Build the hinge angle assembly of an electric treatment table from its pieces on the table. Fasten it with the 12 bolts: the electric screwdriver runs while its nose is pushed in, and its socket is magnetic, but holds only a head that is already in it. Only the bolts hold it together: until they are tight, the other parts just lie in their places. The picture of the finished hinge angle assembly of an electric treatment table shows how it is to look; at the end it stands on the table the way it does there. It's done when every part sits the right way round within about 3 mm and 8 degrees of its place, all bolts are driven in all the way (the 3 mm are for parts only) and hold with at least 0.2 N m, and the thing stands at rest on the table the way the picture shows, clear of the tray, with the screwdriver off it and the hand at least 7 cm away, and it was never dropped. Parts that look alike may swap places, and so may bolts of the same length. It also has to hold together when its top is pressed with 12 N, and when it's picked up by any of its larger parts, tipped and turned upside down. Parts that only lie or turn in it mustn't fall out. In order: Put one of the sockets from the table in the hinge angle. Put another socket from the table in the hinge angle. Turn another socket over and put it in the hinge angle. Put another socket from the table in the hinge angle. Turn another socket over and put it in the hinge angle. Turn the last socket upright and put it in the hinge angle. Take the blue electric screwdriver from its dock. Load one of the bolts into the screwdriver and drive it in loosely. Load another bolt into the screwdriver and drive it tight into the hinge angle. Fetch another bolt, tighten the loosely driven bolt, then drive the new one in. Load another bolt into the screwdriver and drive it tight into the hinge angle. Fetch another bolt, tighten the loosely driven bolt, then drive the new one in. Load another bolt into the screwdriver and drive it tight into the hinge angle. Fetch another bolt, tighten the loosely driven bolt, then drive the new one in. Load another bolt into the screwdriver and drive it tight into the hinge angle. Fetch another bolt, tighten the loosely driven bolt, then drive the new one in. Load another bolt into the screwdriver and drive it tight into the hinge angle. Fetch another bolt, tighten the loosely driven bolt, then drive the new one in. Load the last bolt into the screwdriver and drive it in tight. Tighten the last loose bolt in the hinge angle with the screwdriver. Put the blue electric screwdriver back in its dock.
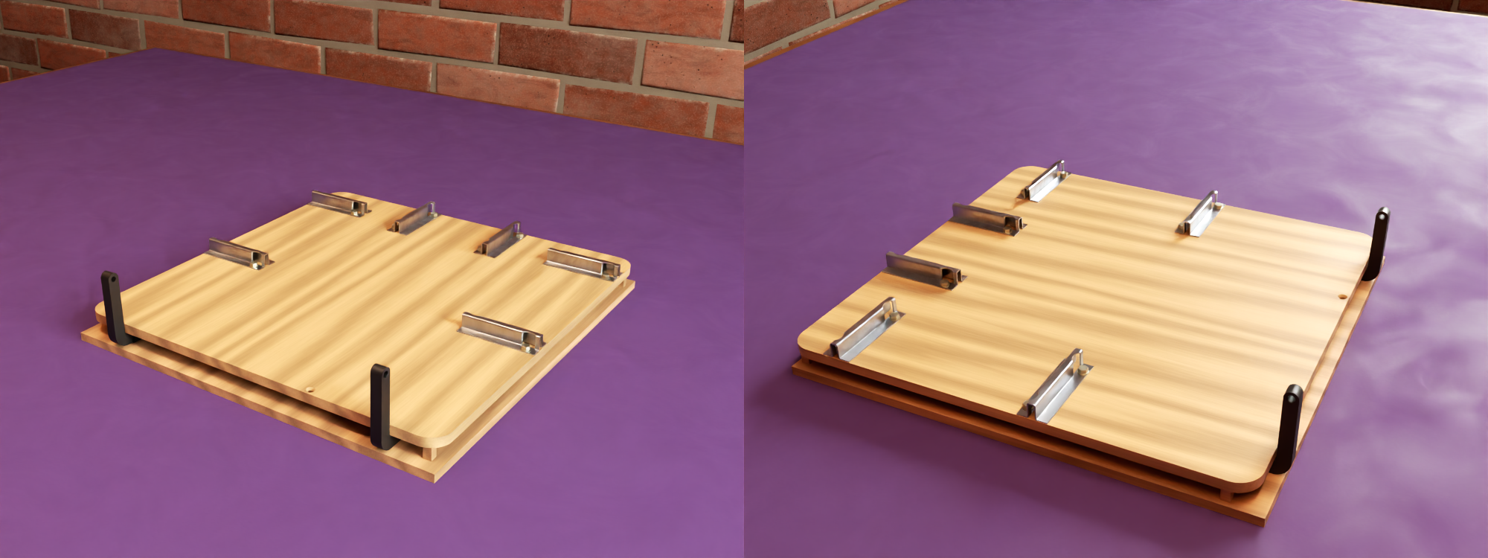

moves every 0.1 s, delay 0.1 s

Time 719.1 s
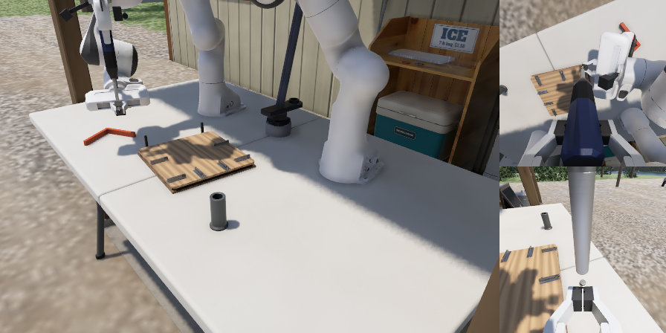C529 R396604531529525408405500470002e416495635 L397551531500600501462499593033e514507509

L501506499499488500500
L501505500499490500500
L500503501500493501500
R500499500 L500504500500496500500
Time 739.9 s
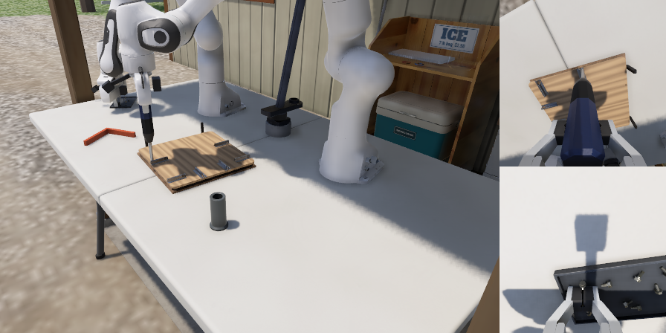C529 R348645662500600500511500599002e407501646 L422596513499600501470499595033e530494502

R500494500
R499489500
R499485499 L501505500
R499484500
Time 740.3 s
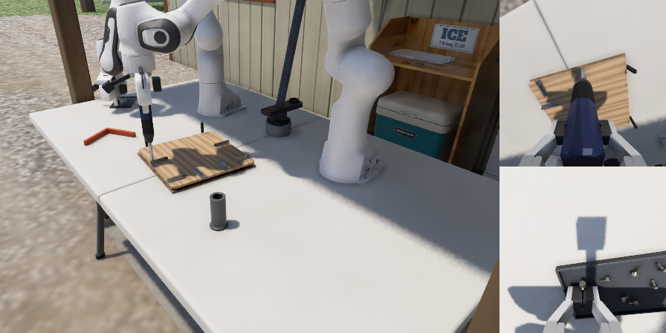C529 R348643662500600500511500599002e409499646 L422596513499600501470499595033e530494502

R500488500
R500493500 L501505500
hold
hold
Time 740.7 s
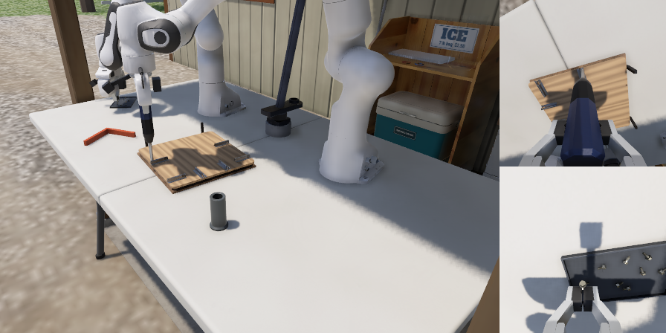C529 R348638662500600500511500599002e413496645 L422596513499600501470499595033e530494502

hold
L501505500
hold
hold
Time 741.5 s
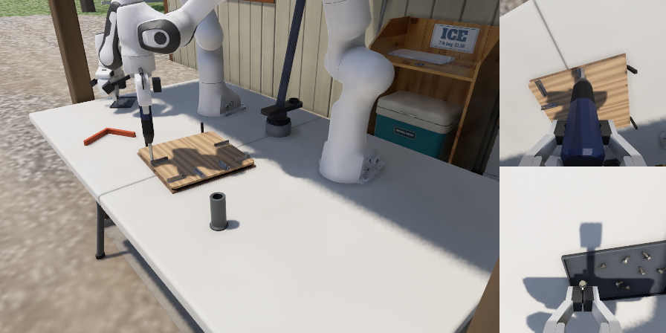C529 R347638662500600500511500599002e413496645 L422597513499600501470499595033e530494502

hold
hold
hold
hold
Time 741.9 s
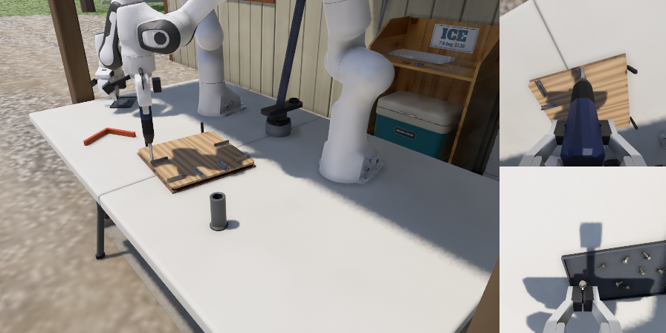C529 R347638662500600500511500599002e413496645 L422597513499600501470499595033e530494502

hold
hold
hold
hold
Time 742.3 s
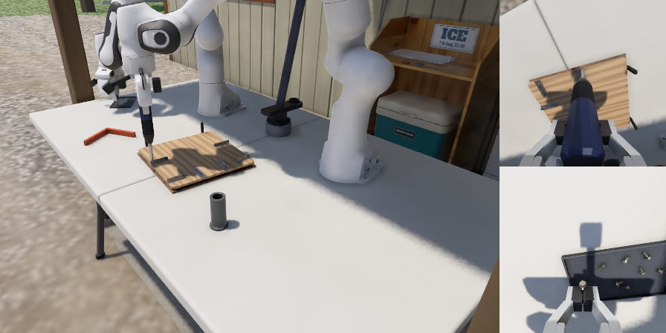C529 R347638662500600500511500599002e413496645 L422597513499600501469499595034e530494502

L501504500500501500500
hold
hold
hold
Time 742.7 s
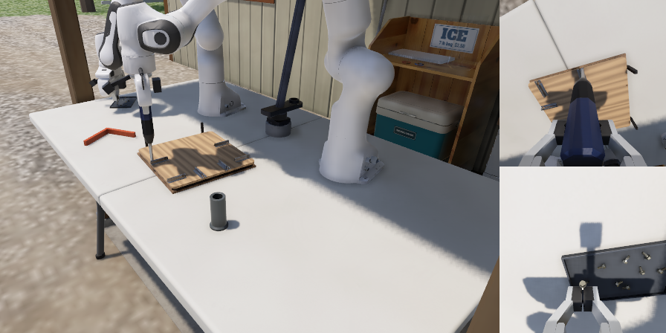C529 R347638662500600500511500599002e413496645 L422597513499600501470499595034e530494502

hold
hold
hold
hold
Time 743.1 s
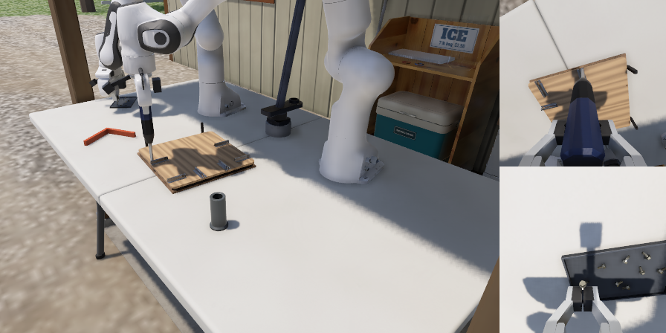C529 R347638662500600500511500599002e413496645 L422597514499600501470499595034e530494502

hold
hold
hold
hold
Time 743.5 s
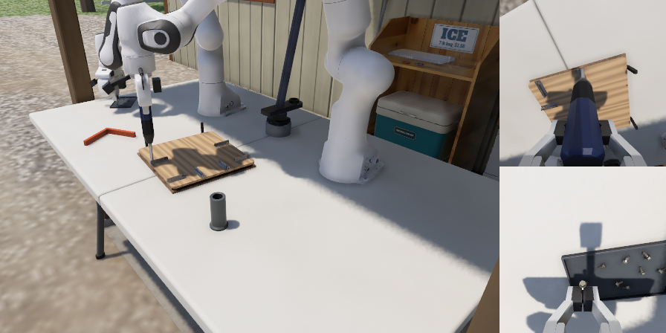C529 R347638662500600500511500599002e413496645 L422597514499600501470499595034e530494502

hold
R502497496499498501500 L500501500500497500500
R503493490498495501500 L499496499500493500500
R506491480498491502500 L499485499500492500500
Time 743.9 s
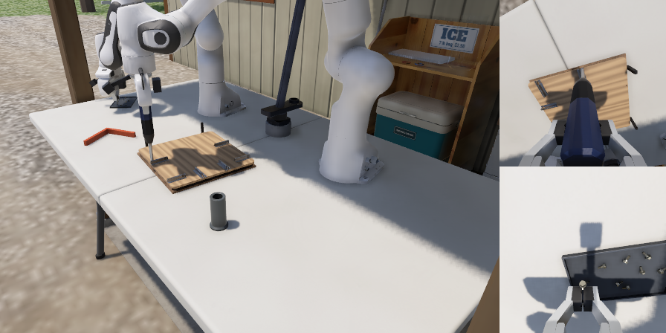C529 R348637661500600500510500600002e413496645 L422597514499600501468499595034e530494502

R509492472497487503500 L500475500500494500500
R511491465495484504500 L509477503499497500500
R511489462494483504500 L519494506
R511483460493483505500 L525506506
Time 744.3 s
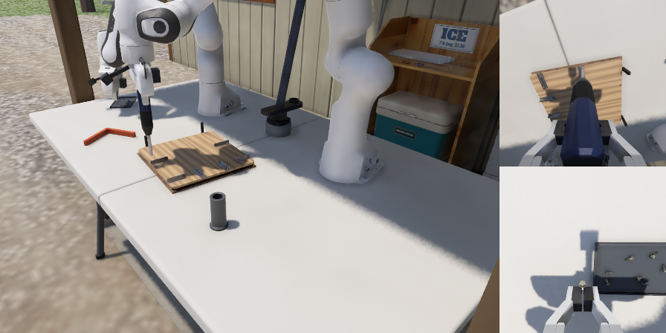C529 R351634651496600495492505600002e419492645 L423589514499600501460499592034e534492503

R513478460493483505500 L523505506
R513471461493483505500 L516504504
R513467460493483504500 L508505502
R511463463492484504500 L502505501
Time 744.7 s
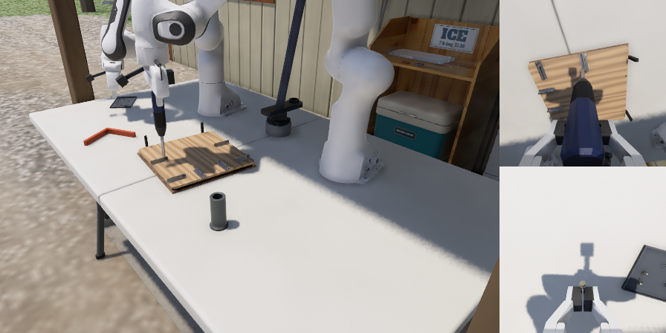C529 R357623632490598482464513592002e434485643 L433593516499600500460500592034e540489505

R511462465492486504500 L499504501
R510465471493488503500 L499503501
R509471477495490502500 L499502501
R505479484496493501500 L500502501
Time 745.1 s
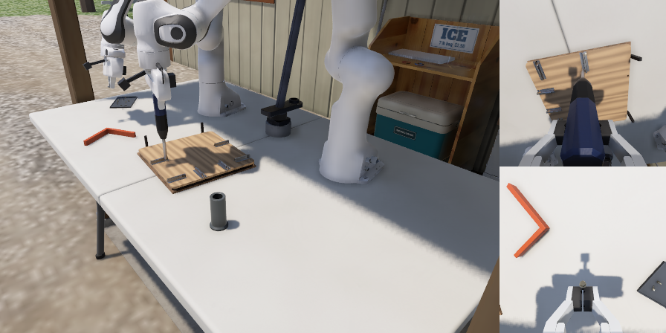C529 R360610619489595472447519583002e448482641 L433594516500600500460500592034e539489505

R503486489497496501500 L500502501
R501493495498498500500 L500501500
hold
hold
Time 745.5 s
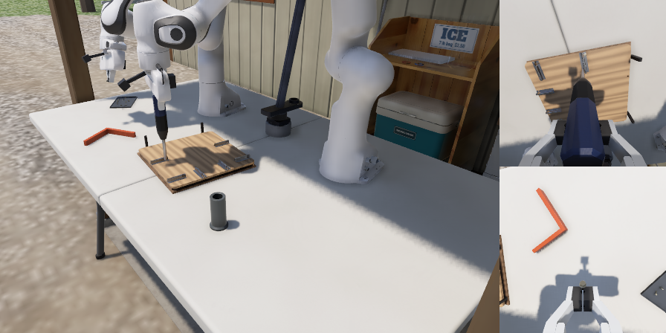C529 R362604614490594467441521578002e455481641 L433595517500600500460500592034e538489505

R500500500
hold
hold
hold
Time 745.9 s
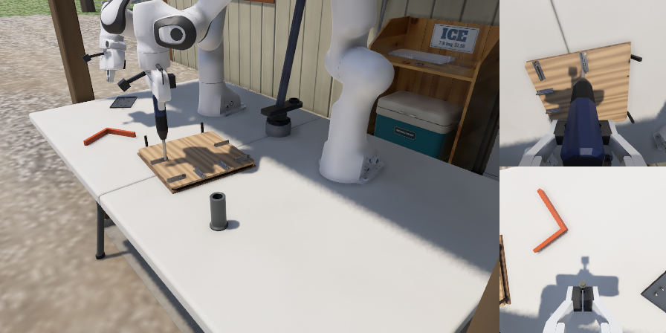C529 R362603615490594467441522578002e455481641 L433595516500600500460500592034e538489505

hold
hold
hold
hold
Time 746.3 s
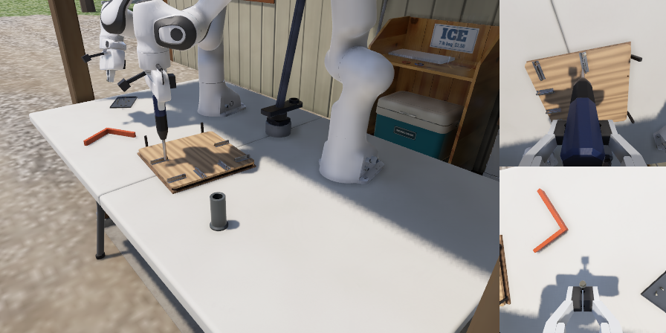C529 R362603615490594467441522578002e455481641 L433595516500600500460500592034e538489505

hold
hold
hold
hold
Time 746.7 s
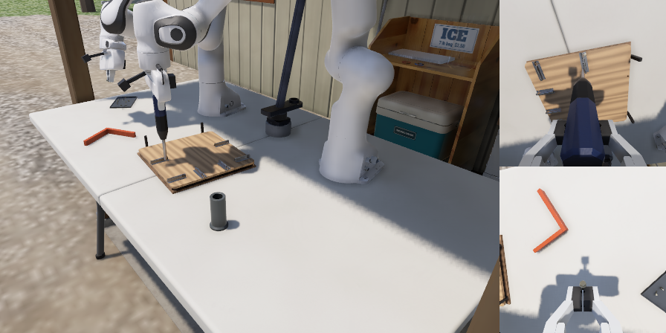C529 R362603615490594467441522578002e455481641 L433595516500600500460500592034e538489505

hold
hold
hold
hold
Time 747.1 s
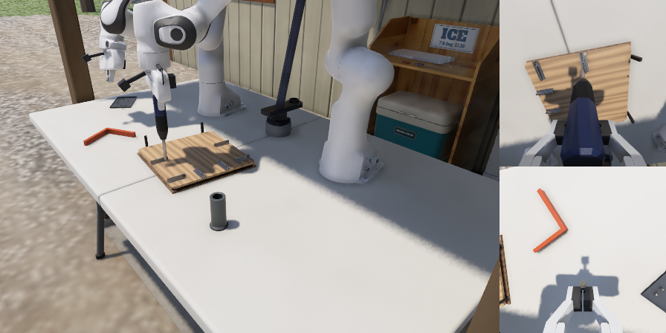C529 R362603615490594467441522578002e455481641 L433595516500600500460500592034e538489505

hold
hold
hold
hold
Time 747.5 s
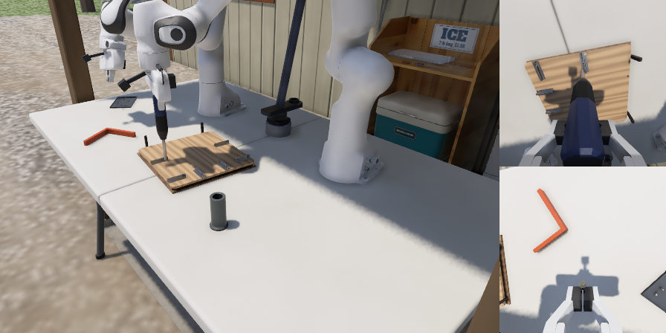C529 R362603615490594467441522578002e455481641 L433595516500600500460500592034e538489505

hold
hold
hold
L501499501
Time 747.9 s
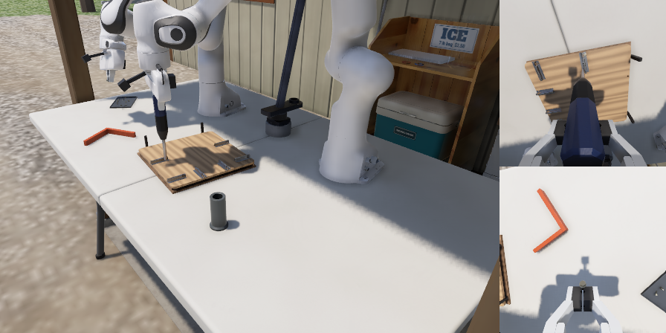C529 R362603615490594467441522578002e455481641 L433595516500600500460500592034e538489505

hold
L501499501
hold
L500500500
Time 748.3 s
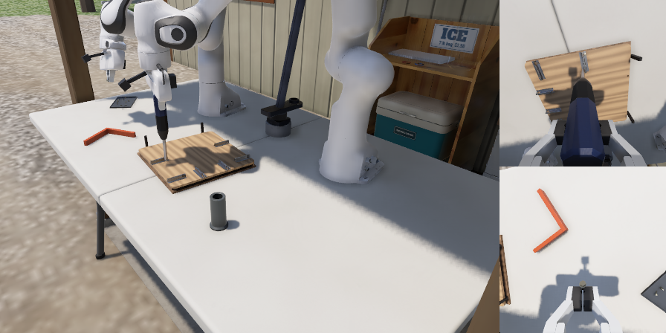C529 R362603615490594467441522578002e455481641 L433595517499600500460500592034e539489505

L500501500
hold
hold
hold
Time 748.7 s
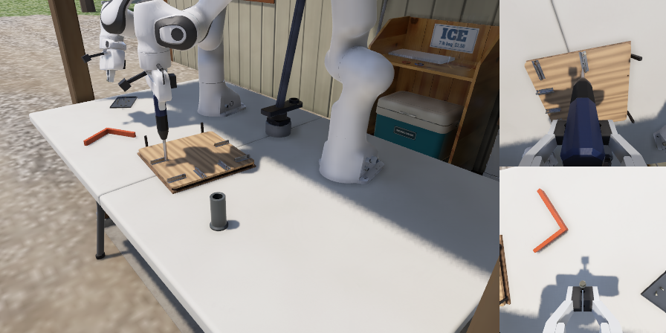C529 R362603615490594467441522578002e455481641 L433595517500600500460500592034e539489505

hold
hold
hold
hold
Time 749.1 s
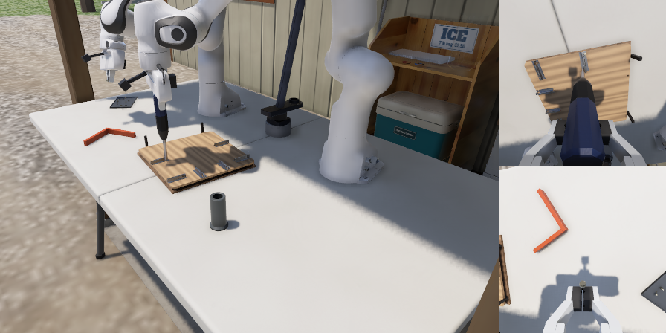C529 R362603615490594467441522578002e455481641 L433595517499600500460500592034e539489505

hold
hold
hold
hold
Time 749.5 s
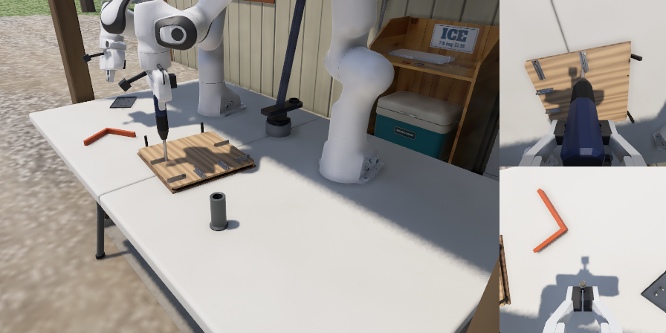C529 R362603615490594467441522578002e455481641 L433595517499600500460500592034e539489505

hold
hold
hold
hold
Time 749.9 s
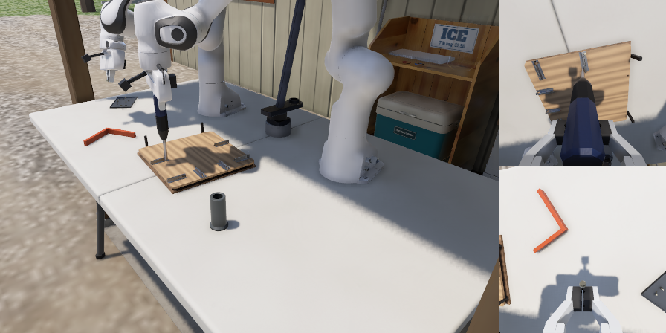C529 R362603615490594467441522578002e455481641 L433595517499600500460500592034e539489505

hold
hold
hold
hold
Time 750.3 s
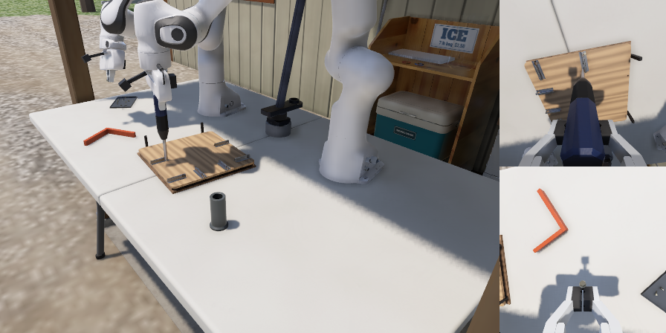C529 R362603615490594467441522578002e455481641 L433595517499600500460500592034e539489505

hold
hold
hold
hold
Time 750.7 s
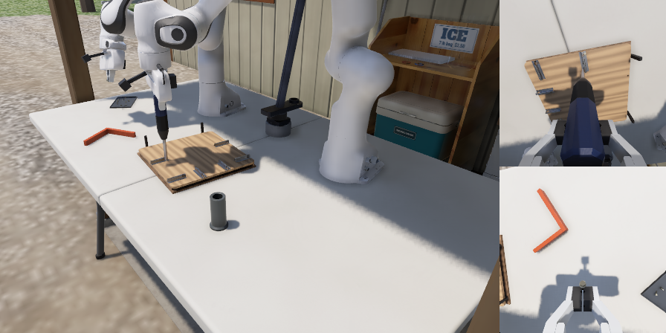C529 R362603615490594467441522578002e455481641 L433595517499600500460500592034e539489505

hold
hold
hold
hold
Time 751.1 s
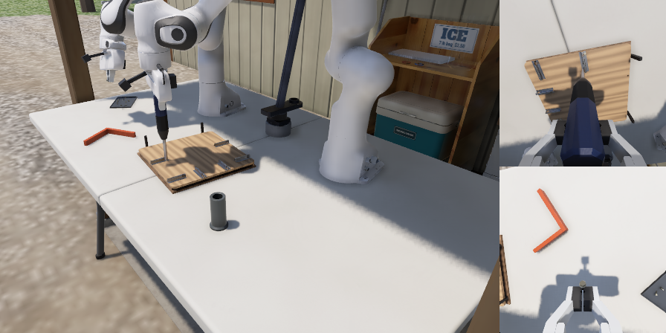C529 R362603615490594467441522578002e455481641 L433595517499600500460500592034e539489505

L501503500
L502504501
L502505501
L502506501
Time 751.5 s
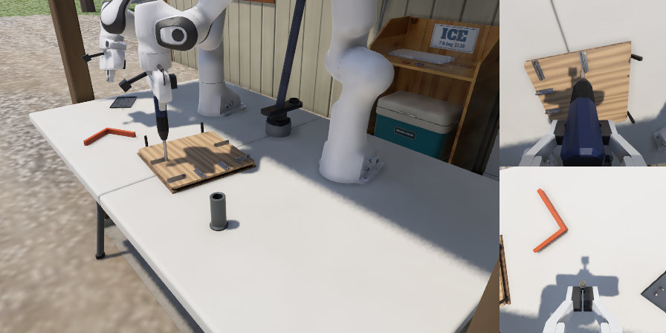C529 R362603615490594467441522578002e455481641 L433595517499600500460499592034e539489505

hold
L501505500
hold
L501505500
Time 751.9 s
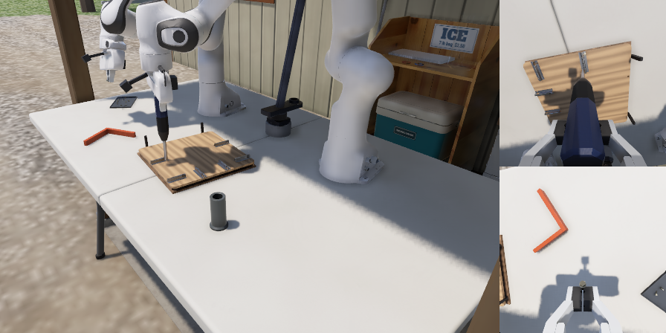C529 R362603615490594467441522578002e455481641 L433596517498600500460499592034e539489505

hold
L501506500
hold
hold
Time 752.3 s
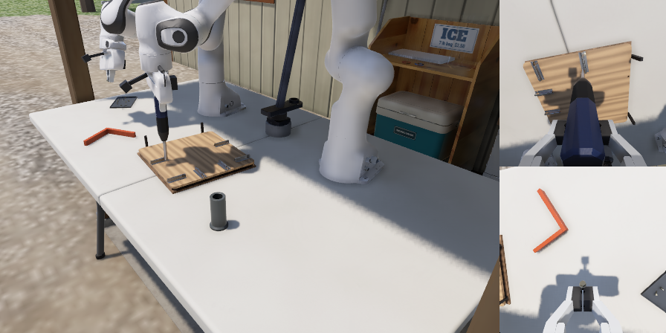C529 R362603615490594467441522578002e455481641 L433596517499600500460499592034e538489505

L502506500
hold
hold
hold
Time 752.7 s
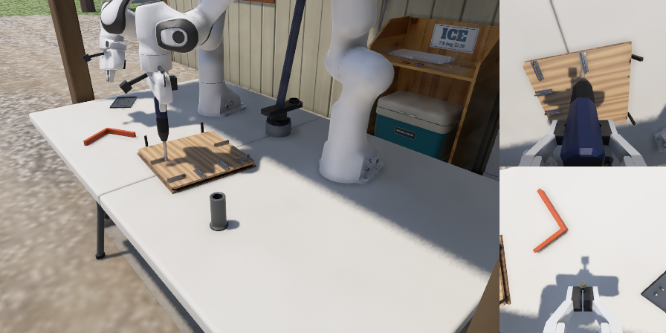C529 R362603615490594467441522578002e455481641 L433596517499600500460499592034e538489505

hold
hold
hold
hold
